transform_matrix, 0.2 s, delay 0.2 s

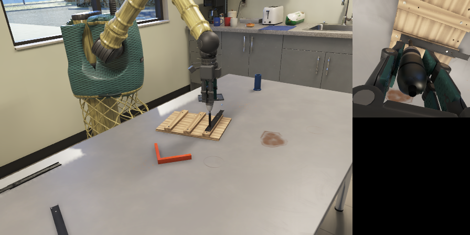R 702 -583 937, 0 2 -100, 21 98 2, 33. Base. Camera 831 -1717 1374, -22 88 -42, 98 21 -6
matrix: -0.978 0.208 0.004 0.702 0.208 0.978 0.017 -0.583 0.000 0.018 -1.000 0.937; gripper: 0.033
base: 0.000 0.000 0.000

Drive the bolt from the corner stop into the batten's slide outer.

matrix: -0.978 0.208 0.004 0.702 0.208 0.978 0.017 -0.584 -0.001 0.018 -1.000 0.939; gripper: 0.023
